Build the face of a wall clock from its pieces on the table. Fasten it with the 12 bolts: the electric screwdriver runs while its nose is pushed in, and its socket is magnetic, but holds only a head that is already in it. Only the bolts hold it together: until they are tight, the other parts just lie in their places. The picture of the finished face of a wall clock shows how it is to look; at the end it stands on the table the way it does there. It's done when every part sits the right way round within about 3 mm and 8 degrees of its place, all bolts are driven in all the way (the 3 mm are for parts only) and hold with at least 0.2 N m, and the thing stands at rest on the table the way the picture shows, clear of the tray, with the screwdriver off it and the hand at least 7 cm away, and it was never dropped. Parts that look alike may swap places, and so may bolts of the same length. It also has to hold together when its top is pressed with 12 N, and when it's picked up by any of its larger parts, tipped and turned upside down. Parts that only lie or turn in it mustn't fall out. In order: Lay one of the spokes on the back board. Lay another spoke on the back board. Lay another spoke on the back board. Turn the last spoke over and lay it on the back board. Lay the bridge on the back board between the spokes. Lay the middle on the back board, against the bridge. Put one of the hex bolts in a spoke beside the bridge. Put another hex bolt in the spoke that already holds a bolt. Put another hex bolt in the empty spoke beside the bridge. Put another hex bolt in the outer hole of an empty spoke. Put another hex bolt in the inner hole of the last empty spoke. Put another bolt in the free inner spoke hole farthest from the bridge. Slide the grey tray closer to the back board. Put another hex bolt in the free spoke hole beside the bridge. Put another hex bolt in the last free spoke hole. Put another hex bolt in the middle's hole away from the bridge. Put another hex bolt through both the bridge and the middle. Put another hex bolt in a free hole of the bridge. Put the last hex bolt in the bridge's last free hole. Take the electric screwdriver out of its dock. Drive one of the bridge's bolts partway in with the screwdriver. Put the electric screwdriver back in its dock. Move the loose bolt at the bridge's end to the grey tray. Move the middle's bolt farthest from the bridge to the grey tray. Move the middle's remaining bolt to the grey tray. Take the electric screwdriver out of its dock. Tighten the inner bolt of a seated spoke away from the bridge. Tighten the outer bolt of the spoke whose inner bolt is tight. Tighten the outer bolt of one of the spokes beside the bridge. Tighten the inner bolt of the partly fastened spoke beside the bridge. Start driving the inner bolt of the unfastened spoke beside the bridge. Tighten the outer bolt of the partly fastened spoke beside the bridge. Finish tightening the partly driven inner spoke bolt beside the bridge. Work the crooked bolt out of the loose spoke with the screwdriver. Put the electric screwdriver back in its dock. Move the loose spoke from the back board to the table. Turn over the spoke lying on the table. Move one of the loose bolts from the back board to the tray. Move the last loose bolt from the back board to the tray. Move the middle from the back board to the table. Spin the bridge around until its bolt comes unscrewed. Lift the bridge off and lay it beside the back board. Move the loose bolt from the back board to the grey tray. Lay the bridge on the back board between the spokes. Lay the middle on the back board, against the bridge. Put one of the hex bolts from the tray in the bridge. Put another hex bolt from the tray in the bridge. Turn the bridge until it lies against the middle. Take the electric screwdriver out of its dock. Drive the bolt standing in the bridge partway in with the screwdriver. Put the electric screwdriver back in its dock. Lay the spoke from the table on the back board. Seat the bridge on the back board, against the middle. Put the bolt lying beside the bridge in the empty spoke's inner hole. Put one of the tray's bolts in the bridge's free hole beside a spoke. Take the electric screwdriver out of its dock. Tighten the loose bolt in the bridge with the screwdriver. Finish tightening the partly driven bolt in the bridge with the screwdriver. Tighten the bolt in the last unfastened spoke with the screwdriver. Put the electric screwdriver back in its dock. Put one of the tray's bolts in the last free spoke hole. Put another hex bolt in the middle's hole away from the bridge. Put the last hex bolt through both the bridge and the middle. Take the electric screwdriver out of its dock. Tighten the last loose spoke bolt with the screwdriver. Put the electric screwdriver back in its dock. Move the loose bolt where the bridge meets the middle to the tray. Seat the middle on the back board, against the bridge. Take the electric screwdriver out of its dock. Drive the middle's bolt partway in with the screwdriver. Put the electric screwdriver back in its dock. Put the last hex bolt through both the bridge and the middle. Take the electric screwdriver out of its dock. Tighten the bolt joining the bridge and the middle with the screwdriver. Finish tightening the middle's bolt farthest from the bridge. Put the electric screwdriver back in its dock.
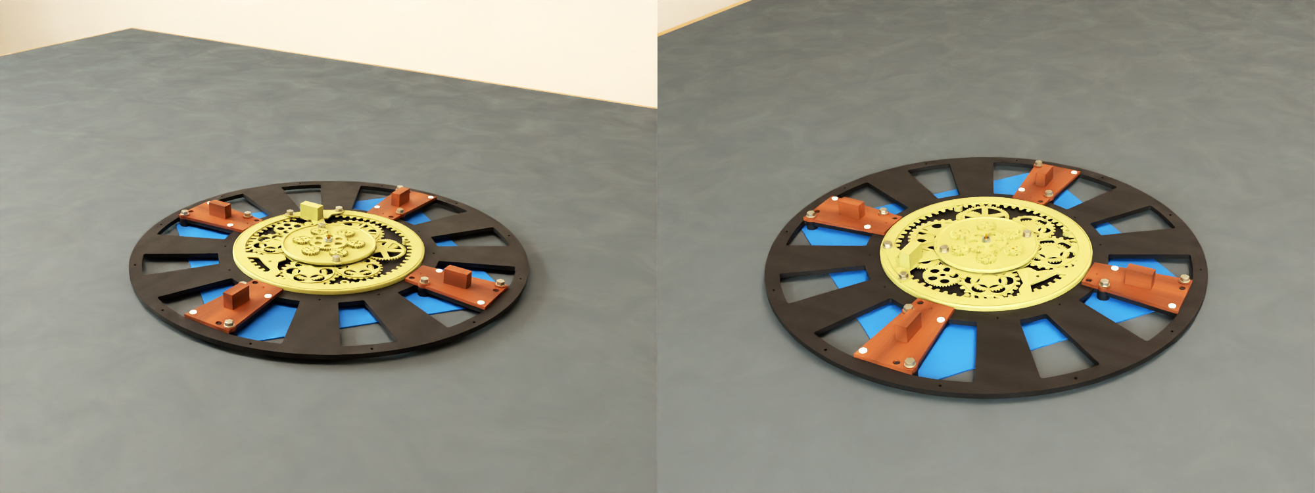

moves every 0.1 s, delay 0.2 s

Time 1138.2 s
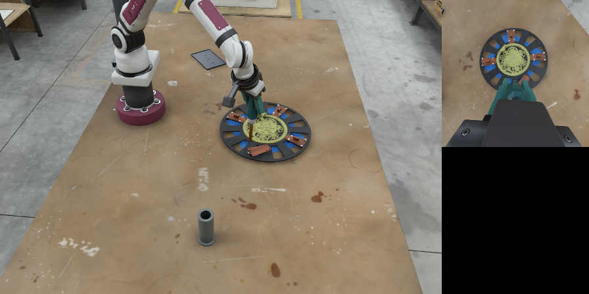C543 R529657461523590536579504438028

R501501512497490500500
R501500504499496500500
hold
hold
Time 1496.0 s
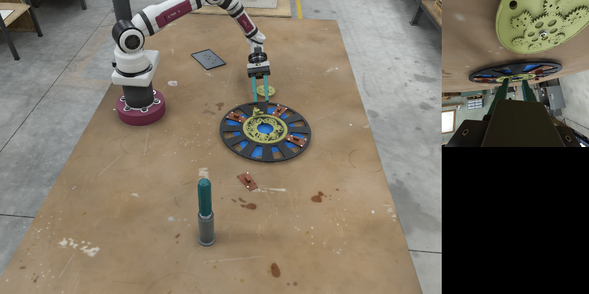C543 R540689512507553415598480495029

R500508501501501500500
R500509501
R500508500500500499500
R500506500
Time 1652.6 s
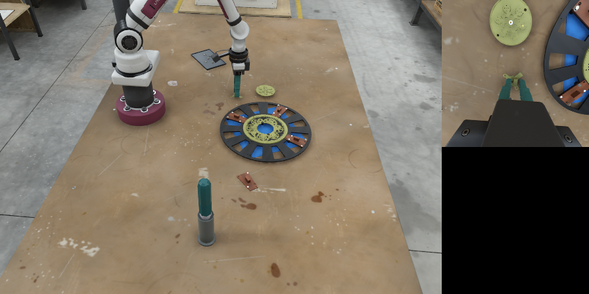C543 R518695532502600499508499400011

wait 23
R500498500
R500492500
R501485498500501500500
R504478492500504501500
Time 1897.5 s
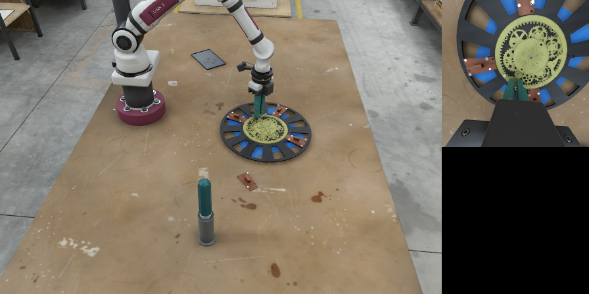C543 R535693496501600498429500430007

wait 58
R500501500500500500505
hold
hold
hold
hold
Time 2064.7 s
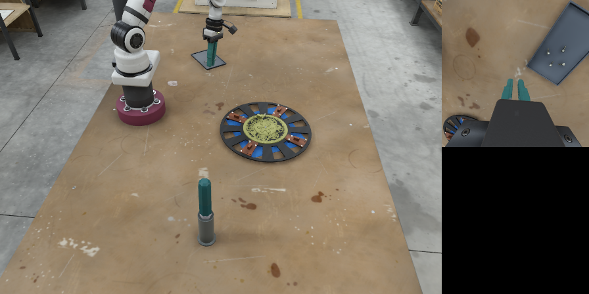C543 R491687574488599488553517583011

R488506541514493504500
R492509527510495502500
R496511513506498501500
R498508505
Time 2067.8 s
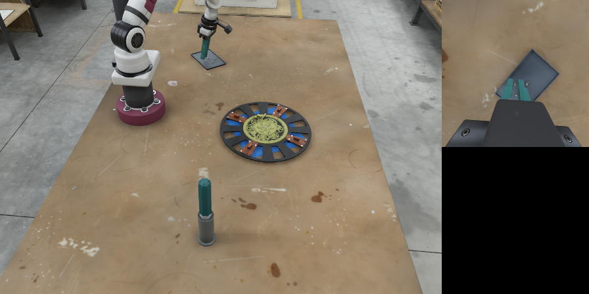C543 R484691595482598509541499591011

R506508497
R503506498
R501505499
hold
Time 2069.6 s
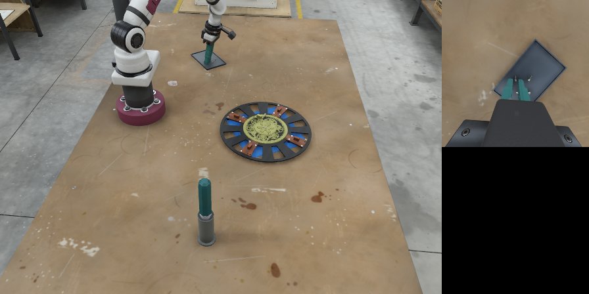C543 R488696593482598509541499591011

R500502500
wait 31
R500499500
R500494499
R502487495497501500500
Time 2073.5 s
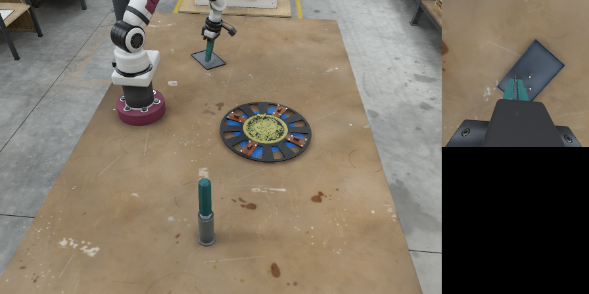C543 R489692591482598505542503590006

R520496443467508493500
R522497442467507489500
R523497443468506486500
R523496444470503484500
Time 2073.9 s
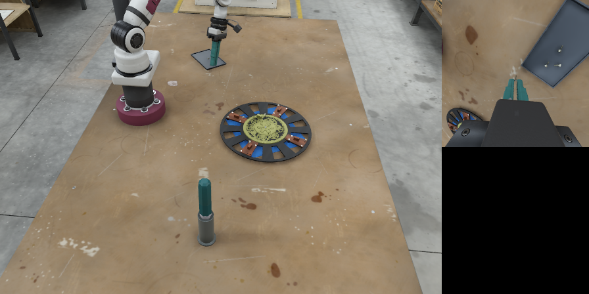C543 R496689572486594470553532578006

R524495444472501482500
R524495445475499480500
R524496446479496478500
R525496448483493477500
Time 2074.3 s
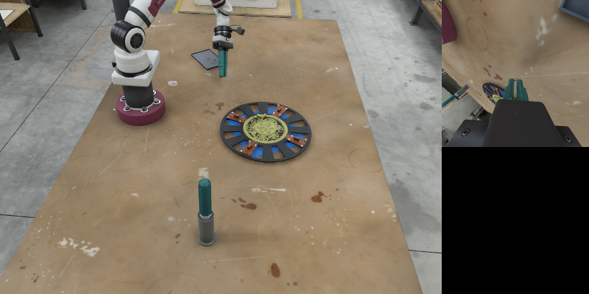C543 R506688548502576435567547558006

R525494450487491477500
R525494453492490477500
R524495455496488477500
R523497457500487479500
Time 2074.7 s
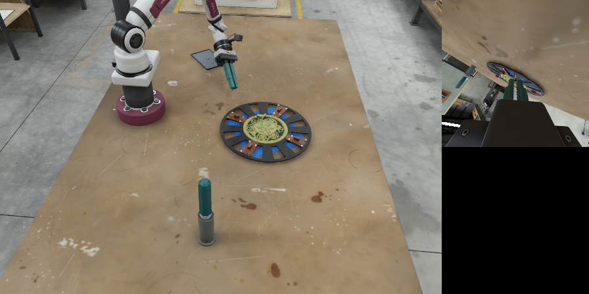C543 R517686527528554421576537553006

R521499460504487482500
R518500465506488485500
R515501470508489488500
R512505477508492491500
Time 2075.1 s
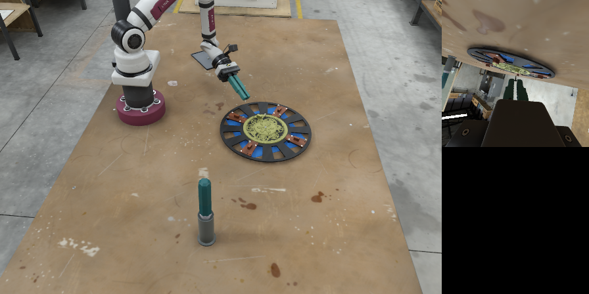C543 R527684509556542428574514566006

R508510485506495494500
R504512492503497497500
R501510496
R501506499
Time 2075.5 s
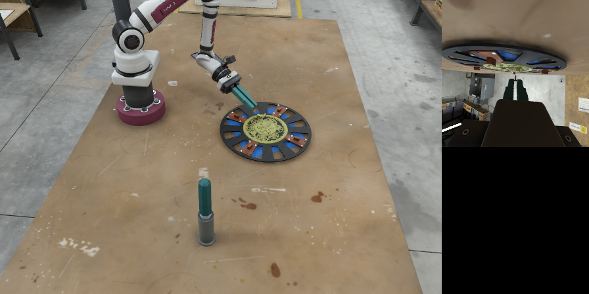C543 R532686499569540440567497574006

R500503500
hold
hold
hold
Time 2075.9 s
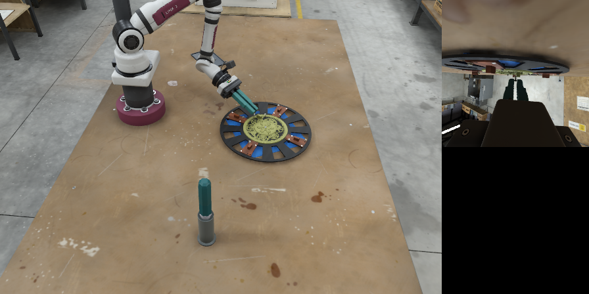C543 R532689498570540441566496575006

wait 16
R499502500
R499505500501501499500
R499504500
R499502500
hold
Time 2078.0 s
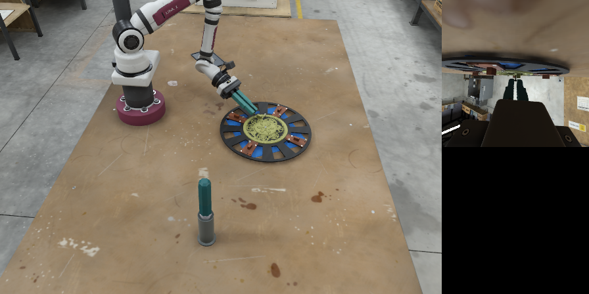C543 R532690498570540441566495575006

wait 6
R500501500
R500502500
R500503500
R500503500
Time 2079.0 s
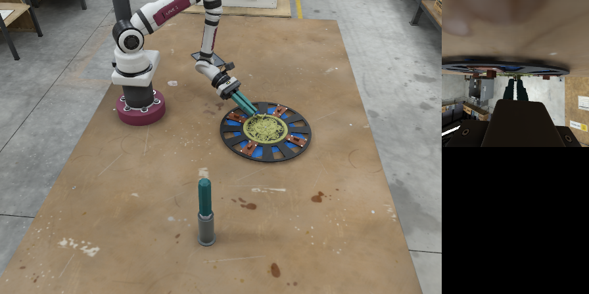C543 R532691498570541441566495575006

R500503500
R500503500
R500503500
R500502500
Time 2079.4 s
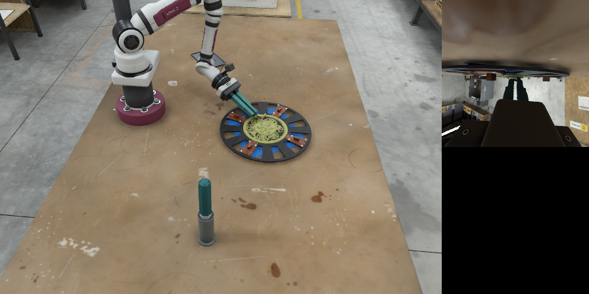C543 R532692498570540441566495575006

hold
R500501500
R500502500
hold
hold
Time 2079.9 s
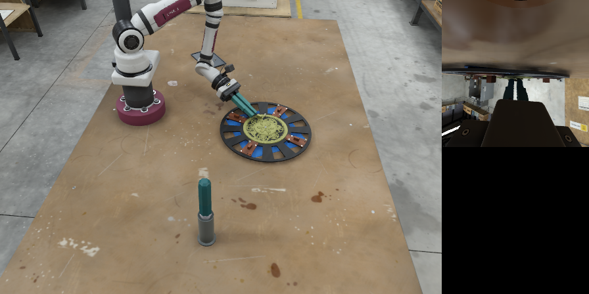C543 R532693498570540441566495575006

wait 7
R500502500500500501509
R500501500
hold
hold
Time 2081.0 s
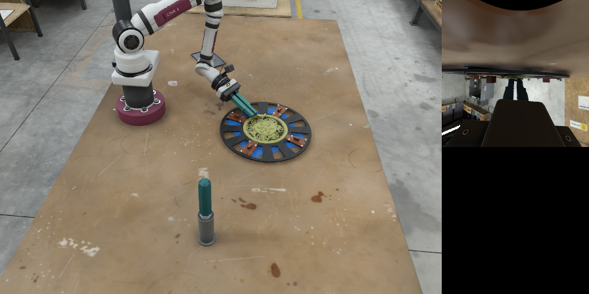C543 R532693498570540440566495575006

R500500500501500500514
R500500500501500500504
R501500500500500500497
hold
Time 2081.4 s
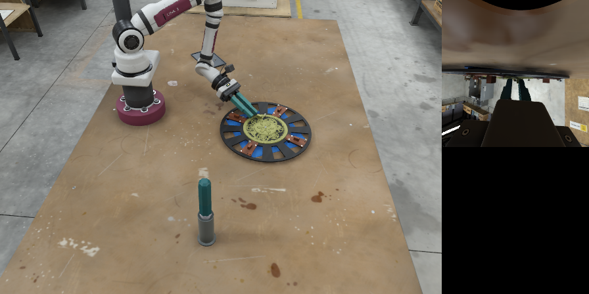C543 R532693498570540441566495575020

R500500500
R500500500500500500497
hold
hold
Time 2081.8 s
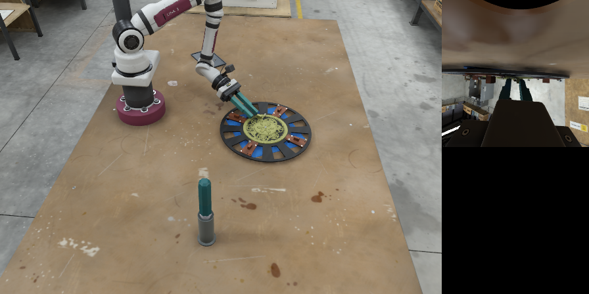C543 R532693498570540441566495575017

R500500500500500500497
R500498500
R500496500
R500493500
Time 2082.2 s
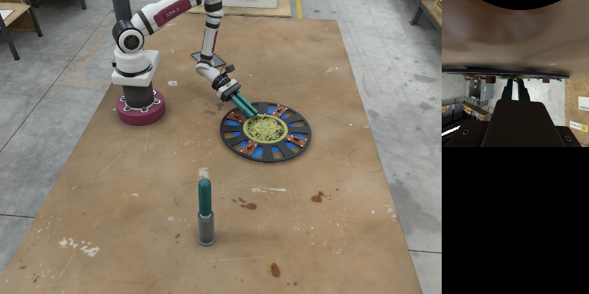C543 R532693498570540441566495575011

R499491500
R500491500
R500492500
R500494499
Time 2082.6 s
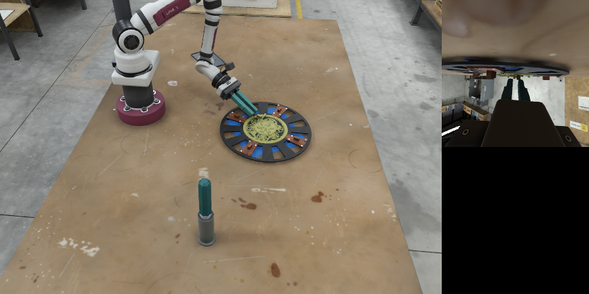C543 R532691498570541441566495575011

R500496500500500500515
hold
hold
hold
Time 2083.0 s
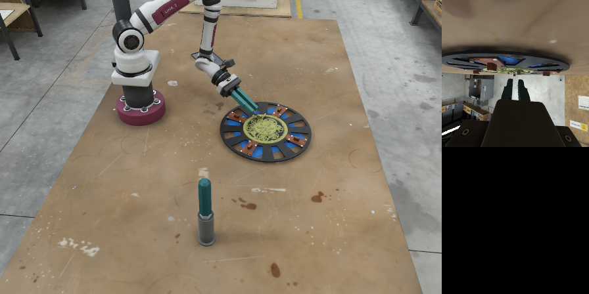C543 R532688498570541441566495575013

hold
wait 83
R500497497501502499500
R499493493501505498500
R498488481503512495500
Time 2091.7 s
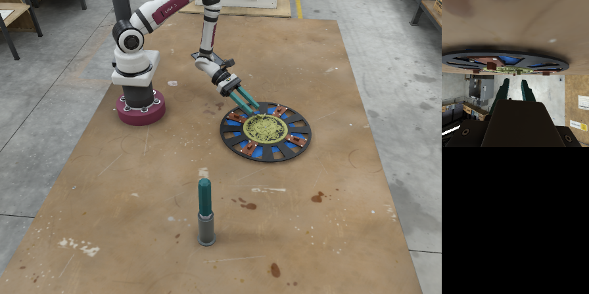C543 R532688498570541441566495575026

R496485468505520490505
R493483458506527487500
R491483455507531485500
R489483454507532483500
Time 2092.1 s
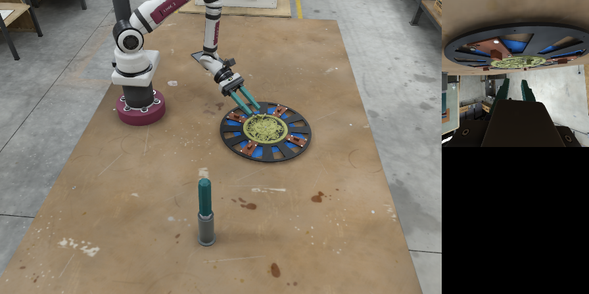C543 R531682488560538429580484558026

R487484454507533482505
R486485456506532482500
R484485458506532482500
R481484460506532482500
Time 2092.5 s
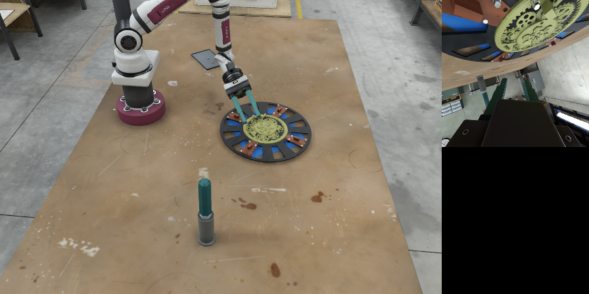C543 R527675469531536412590459515036

R479484463506532481505
R479485464506531481500
R480487465505531481500
R481487466505531480500
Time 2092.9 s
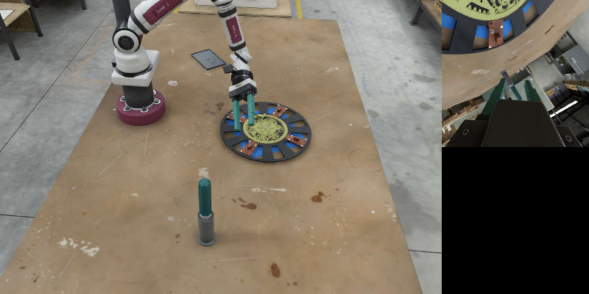C543 R521669454504540408576440477041

R482486467504531480505
R482485469504530480500
R483485470504530479500
R483485470503529478500
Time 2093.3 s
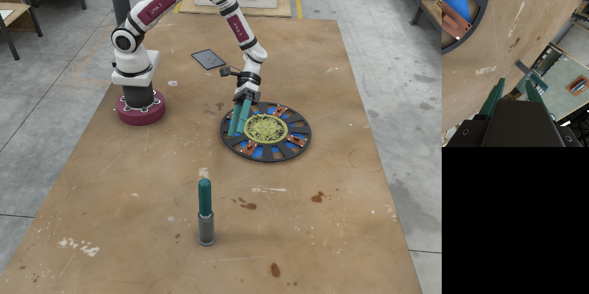C543 R513663437474552419533426442046

R484485469502529478505
R486485469502528478500
R488485469502528478500
R490486469501528478500
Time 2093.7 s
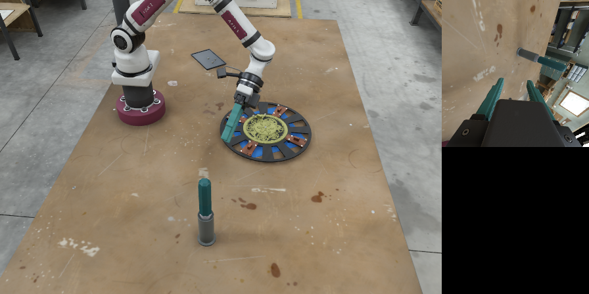C543 R505656424462567436482427434051

R490486468501528477505
R491486467500527476500
R491486466499526476500
R491486464498526476500
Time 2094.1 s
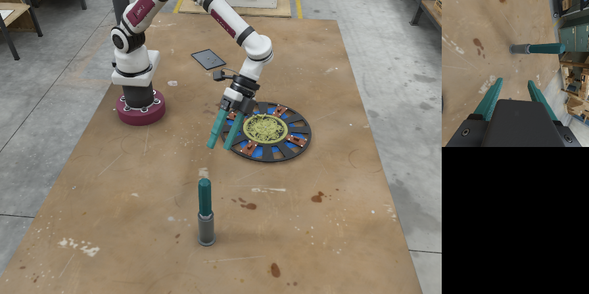C543 R501650410464582455435443450056

R491485463497526475506
R491484462496525475500
R491483462496523475500
R492486468497519480500
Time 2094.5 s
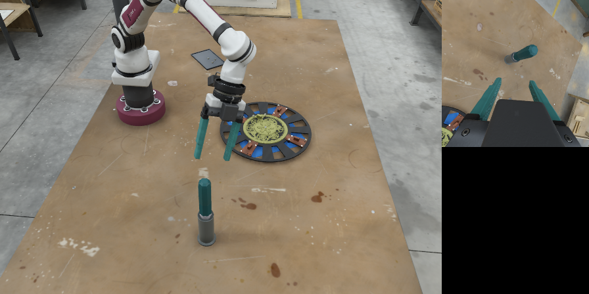C543 R497644395480591464406472482062

R495490478497513486500
R497495488498507492500
hold
R500500499
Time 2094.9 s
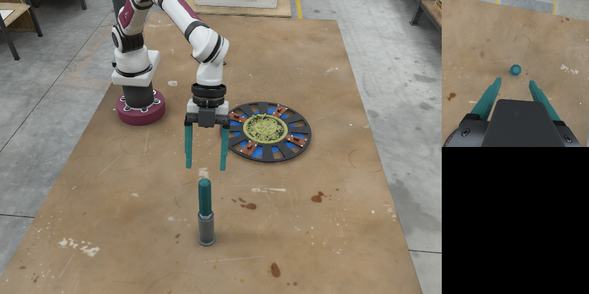C543 R494639384495593464400497507062

hold
hold
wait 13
R500503499
R500510496500499500500
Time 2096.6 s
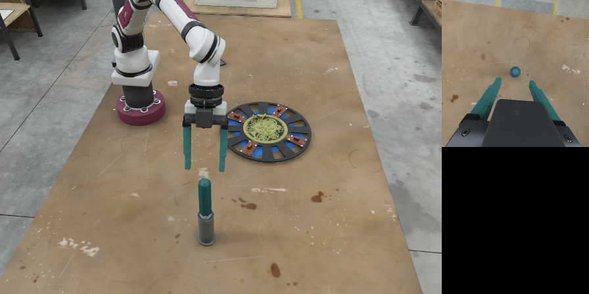C543 R494639383496593464400499508062

R500520493500497500489
R499531489500496500500
R499538487500496500484
R499538486500496499500
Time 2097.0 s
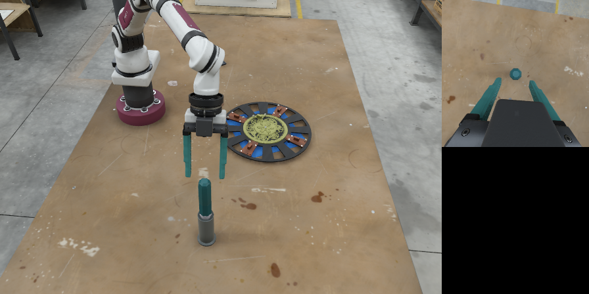C543 R494643382497593464400499506062

R500533488500497499500
R500526490
R500519493
R500511496
